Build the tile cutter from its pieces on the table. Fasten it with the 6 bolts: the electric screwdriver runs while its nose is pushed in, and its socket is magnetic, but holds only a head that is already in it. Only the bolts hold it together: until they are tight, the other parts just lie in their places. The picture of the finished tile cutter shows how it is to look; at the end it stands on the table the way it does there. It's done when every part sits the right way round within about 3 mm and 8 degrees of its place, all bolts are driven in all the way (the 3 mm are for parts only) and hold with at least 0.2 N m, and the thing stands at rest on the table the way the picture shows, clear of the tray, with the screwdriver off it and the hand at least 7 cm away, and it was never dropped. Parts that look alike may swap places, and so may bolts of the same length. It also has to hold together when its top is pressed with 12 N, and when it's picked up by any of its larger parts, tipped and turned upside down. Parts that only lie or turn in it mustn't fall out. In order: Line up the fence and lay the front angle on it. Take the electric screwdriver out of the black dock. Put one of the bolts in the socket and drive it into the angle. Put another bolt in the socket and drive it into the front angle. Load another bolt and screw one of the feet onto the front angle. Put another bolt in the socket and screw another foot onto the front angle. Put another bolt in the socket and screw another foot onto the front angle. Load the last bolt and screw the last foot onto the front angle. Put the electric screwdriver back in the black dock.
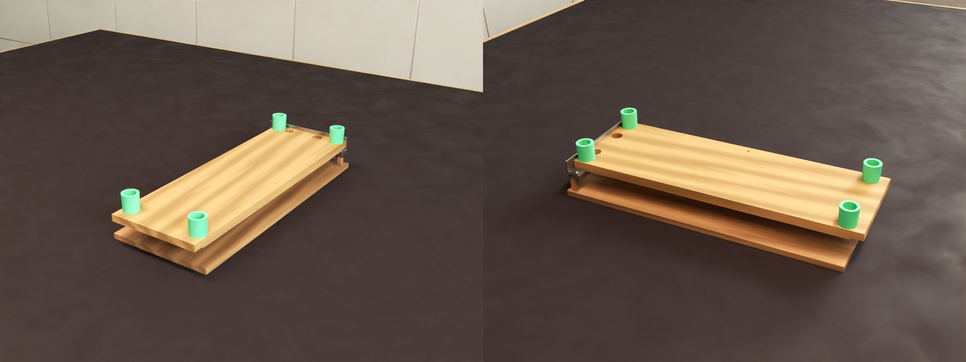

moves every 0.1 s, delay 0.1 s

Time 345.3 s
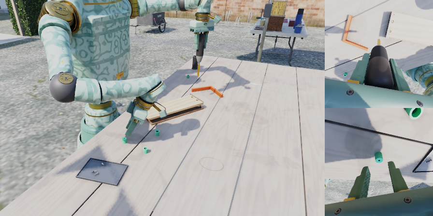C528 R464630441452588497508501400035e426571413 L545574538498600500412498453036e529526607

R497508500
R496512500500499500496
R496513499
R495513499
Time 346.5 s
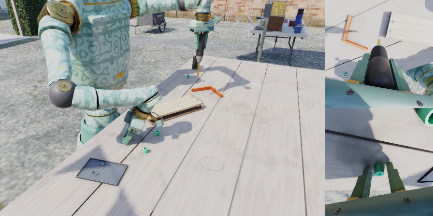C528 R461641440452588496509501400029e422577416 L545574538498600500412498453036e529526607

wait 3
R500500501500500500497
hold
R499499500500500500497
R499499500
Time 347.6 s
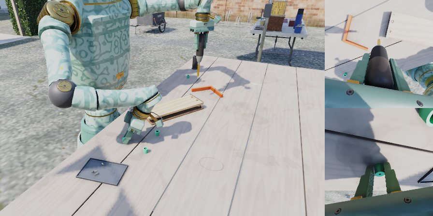C528 R461641440452588496509501400020e422577416 L545574538498600500412498453036e529526607

R500500500500500499497
hold
hold
hold
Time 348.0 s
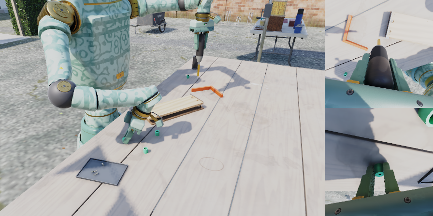C528 R461641440453588496509501400017e422577416 L545574538498600500412498453036e529526607

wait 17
R499498500
R499494500
R499488500500501500500
R499480501499503500500
R500476501498507499500
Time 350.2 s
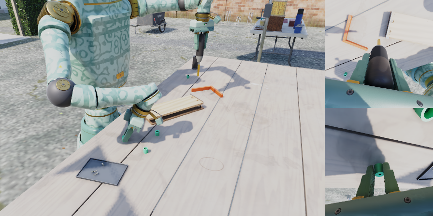C528 R461637440453588497508501400017e422576415 L545574538498600500412498453036e529526607

R499480501496516498500
R498488501494527498500
R498495502492538498500e487495494
R498500503491545498500
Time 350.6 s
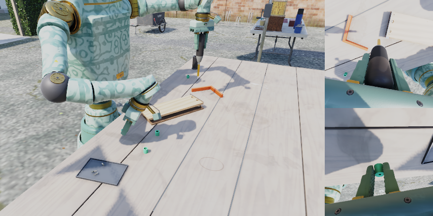C528 R461631441456590504478493403017e421570410 L545574538498600500412498453036e529526607

R498502503492548499500
R499502503492549501500
R499502503493549504500
R499502502494549506500
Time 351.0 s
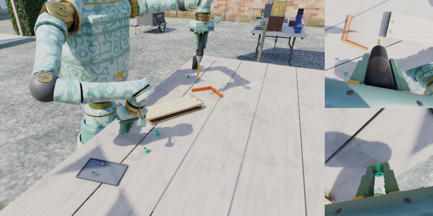C528 R461631443465591521420483442017e414568408 L545574538498600500412498453036e529526607

R498501502496548507500
R498501502497548509500
R498501503498547511500
R499501503499547513500
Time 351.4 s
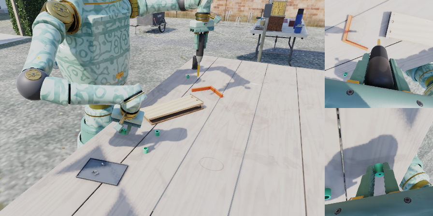C528 R461632444475589538405470509017e408565405 L545574538498600500412498453036e529526607

R499501502501546514500
R499501502502547516500
R499501502503545518500
R499501502505544520500
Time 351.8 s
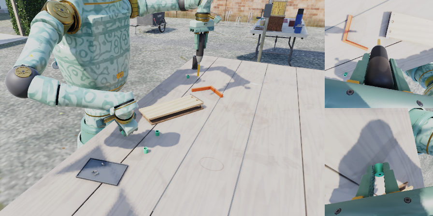C528 R462633445487585552441452564017e402563404 L545574538498600500412498453036e529526607

R499501502506544522500
R498500502507542523500
R498500502509541524500
R498500501510541525500
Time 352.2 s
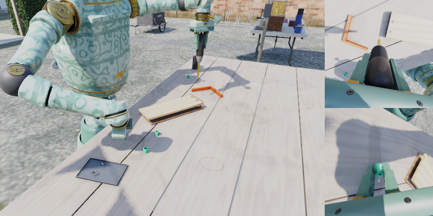C528 R462634445498577564508436576017e397561403 L545574538498600500412498453036e529526607

R499500501511539527500
R499500501513538529500
R498500502514536529500
R498499501515535530500
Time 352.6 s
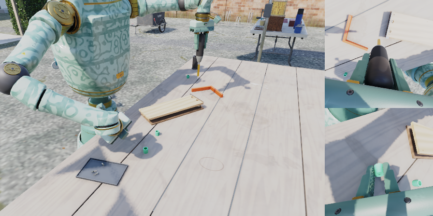C528 R461635445509566575570443542017e394560403 L545574538498600500412498453036e529526607

R499499501517534531500
R499500501518531531500
R499503501516526528500
R499507501513520523500
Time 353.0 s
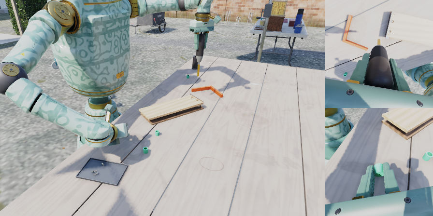C528 R460635445520553582597479490017e392560404 L545574538498600500412498453036e529526607

R499509501508512514500
R499510501504505506500e500511505
R499509500501502502500
R500506500
